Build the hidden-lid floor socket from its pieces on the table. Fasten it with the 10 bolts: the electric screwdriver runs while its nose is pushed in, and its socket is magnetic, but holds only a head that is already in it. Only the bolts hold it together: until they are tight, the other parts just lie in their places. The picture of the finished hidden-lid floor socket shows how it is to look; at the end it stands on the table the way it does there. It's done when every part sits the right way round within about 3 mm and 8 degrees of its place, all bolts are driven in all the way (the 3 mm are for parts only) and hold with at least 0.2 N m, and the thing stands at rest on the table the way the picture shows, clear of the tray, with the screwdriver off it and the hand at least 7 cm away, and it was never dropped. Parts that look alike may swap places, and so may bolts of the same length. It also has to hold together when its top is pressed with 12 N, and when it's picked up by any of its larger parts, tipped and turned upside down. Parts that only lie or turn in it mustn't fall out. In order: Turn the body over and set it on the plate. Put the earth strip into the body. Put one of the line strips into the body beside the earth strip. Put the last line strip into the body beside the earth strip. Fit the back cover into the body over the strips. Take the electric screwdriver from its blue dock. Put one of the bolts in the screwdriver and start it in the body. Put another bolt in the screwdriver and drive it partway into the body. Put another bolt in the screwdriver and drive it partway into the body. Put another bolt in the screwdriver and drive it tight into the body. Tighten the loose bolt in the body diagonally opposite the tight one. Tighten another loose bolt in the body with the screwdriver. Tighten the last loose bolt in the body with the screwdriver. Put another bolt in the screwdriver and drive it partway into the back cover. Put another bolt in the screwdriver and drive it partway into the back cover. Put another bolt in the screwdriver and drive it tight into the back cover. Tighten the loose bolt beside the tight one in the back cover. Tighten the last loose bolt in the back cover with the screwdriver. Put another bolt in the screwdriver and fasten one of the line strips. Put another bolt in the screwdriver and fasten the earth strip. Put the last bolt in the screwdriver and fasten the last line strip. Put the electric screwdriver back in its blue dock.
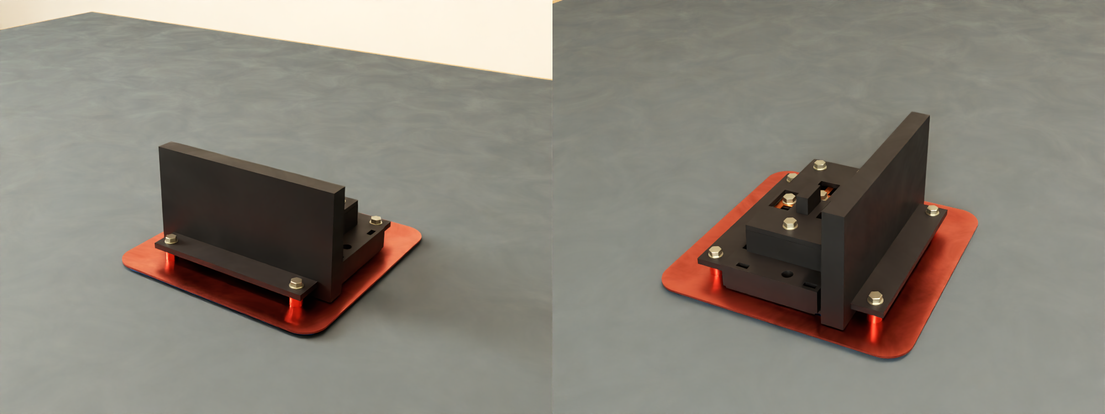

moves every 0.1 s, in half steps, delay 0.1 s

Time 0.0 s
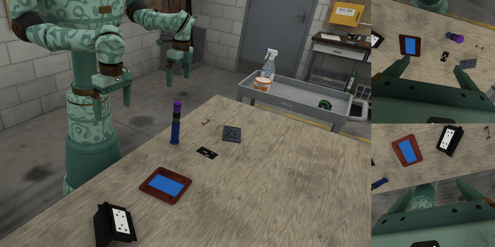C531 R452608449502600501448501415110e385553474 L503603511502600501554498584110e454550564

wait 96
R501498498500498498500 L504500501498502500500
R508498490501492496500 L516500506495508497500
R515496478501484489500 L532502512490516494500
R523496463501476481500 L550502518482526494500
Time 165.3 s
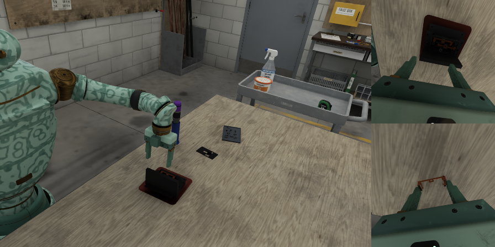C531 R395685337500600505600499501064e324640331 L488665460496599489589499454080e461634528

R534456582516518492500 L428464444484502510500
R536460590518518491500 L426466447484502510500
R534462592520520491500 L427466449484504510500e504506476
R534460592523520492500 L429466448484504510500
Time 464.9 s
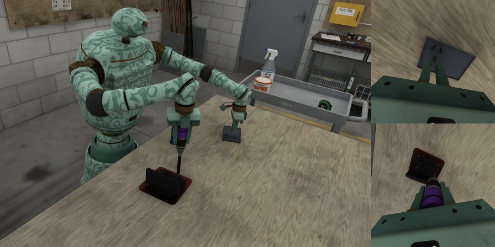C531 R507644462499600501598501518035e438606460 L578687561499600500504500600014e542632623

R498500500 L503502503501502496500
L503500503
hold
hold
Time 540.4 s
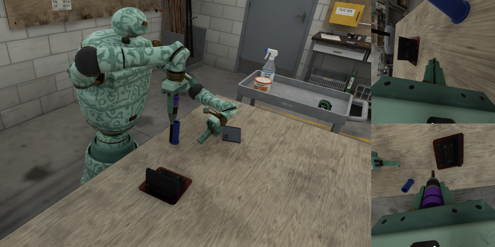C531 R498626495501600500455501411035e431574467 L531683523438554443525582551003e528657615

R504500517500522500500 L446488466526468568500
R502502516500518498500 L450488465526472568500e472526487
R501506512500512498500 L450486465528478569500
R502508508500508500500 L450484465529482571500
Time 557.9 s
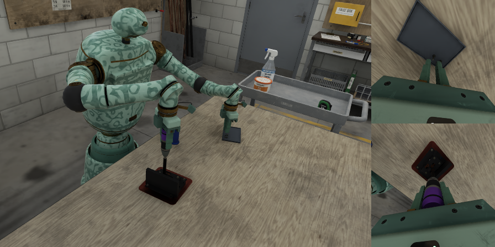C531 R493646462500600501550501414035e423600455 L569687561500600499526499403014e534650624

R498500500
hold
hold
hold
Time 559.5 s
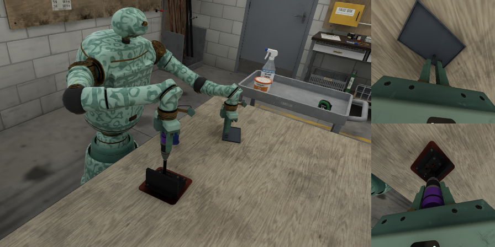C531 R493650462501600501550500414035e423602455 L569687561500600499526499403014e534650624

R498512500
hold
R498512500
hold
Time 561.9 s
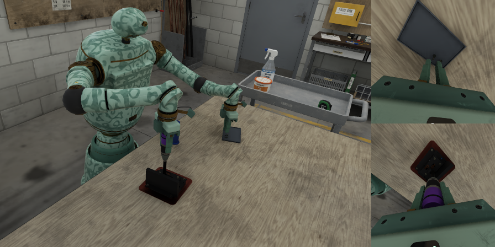C531 R493651462501600501550501414035e423603455 L569687561500600499526499403014e534650624

R498512500
R498514500
hold
hold
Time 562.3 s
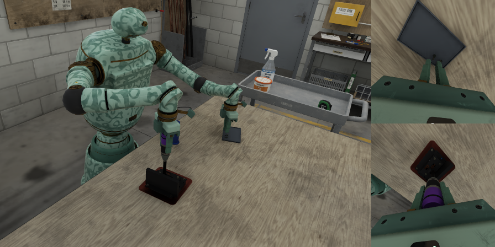C531 R493651462501600501550501414035e423603455 L569687561500600499526499403014e534650624

hold
hold
hold
hold
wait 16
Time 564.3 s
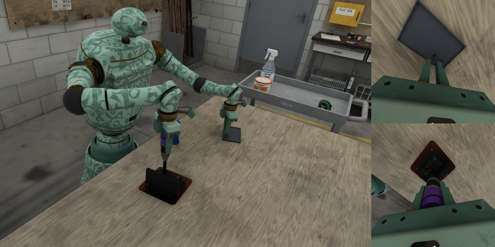C531 R493651462501600501550501414035e423603455 L569687561500600499526499403014e534650624

hold
hold
hold
hold
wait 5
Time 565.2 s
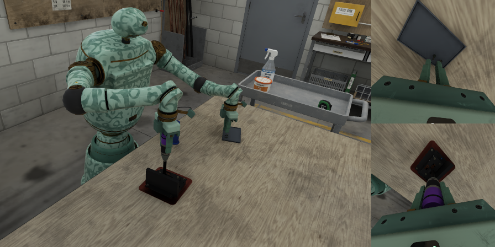C531 R493651462501600501550501414035e423603455 L569687561500600499526499403014e534650624

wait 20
R498512500500500500505 L502500500
R498508500 L506504500
R498502499 L511510501
R498496499 L514516505
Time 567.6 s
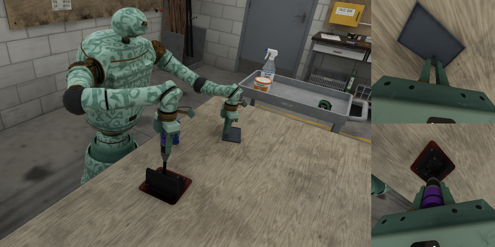C531 R493651462501600501550500414035e423603455 L570688561500600499526499403014e534651624

R498488500 L516516506
R498478500 L514514505
R498458500 L507512502500498500500
R497440503 L501512504
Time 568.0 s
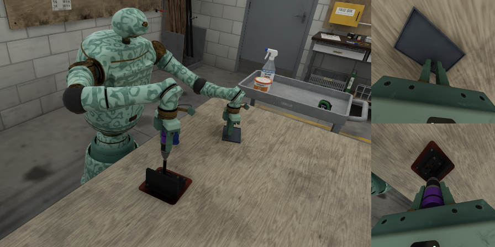C531 R493647462500600501550501414035e423601455 L573691562499600499526499403014e534652623

R499432502 L499510502e491510496
R500440502 L498508500
R502458500
R500480500
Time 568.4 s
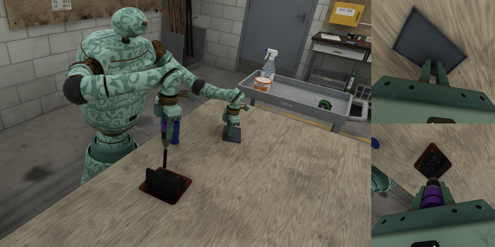C531 R493635462501600501550501414035e424594456 L573694562499600499527499404014e532653622

hold
hold
L499500502500500500496
hold
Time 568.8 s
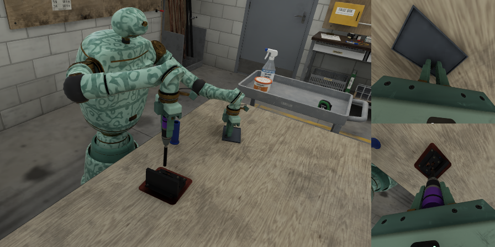C531 R493634462500600501550501414035e424593457 L573694562499600499527499404012e532653622

L500500500500500500497
L500498500
hold
R498496500
hold
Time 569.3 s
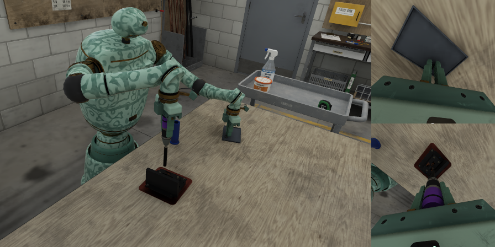C531 R493633462500600501550501414035e424593457 L573694562499600499527499404009e532653622

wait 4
L498494500
L500488502
L510486506
L517490508
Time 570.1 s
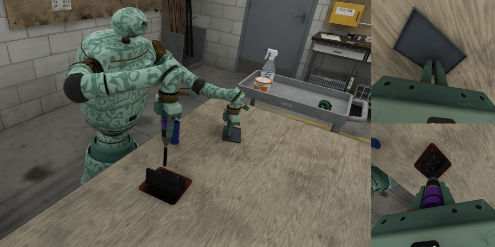C531 R493633462500600501550501414035e424593457 L574692562499600499527499404009e533653622

L521496509
L519502510
L512506505
L505508503
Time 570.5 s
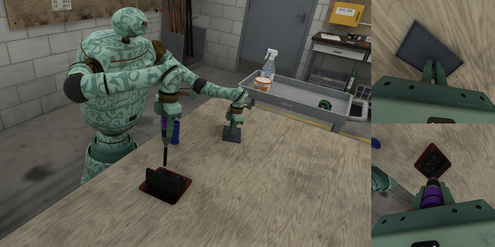C531 R493634462500600501550501414035e424593457 L578692564499600499527499404009e533651621

L500506502
L499504502
L498502500
hold
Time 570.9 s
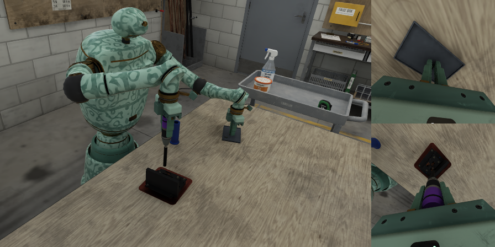C531 R493634462500600501550501414035e424593457 L578694564499600499527499404009e533651621

hold
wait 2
L500498502500500500505
hold
hold
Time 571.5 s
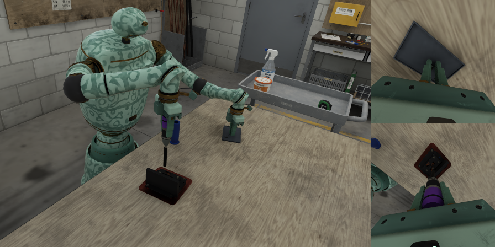C531 R493634462500600501550501414035e424593457 L578694564499600499527499404014e533652621

L498498500
hold
L498494500
L496488499
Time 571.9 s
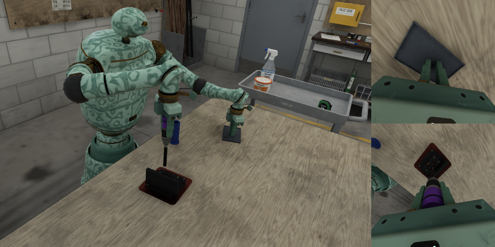C531 R493634462500600501550501414035e424593457 L578694564499600499527499404014e533651621

L492480500
L487476499
L483476496
L480482495
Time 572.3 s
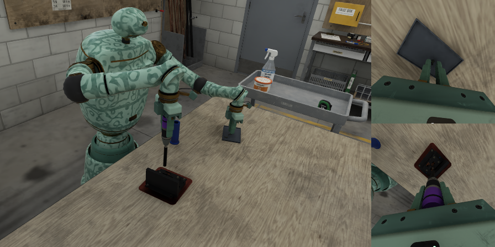C531 R493634462500600501550501414035e424593457 L577690564499600499527499404014e534651622

L483488496
L489492499
L494496500500500500500
L496496499
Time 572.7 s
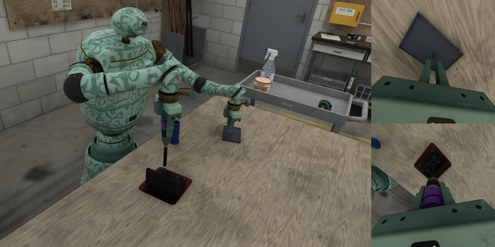C531 R493634462500600501550501414035e424593457 L574687563499600499527499404014e534650623

L496498499
hold
hold
L499498502
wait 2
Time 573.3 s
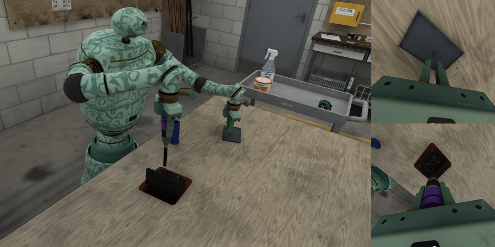C531 R493634462500600501550501414035e424593457 L573687563499600499527499404014e534650623

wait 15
L500502500500500500495
L500508500500496500500
L500512502500492500500
L501518504500490500504
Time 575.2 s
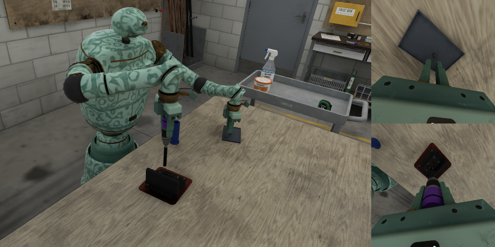C531 R493634462500600501550501414035e424593457 L573688563499600499529500404014e534650623

L501520504500490498500
L500518502
L500514500500498500500
L500510500
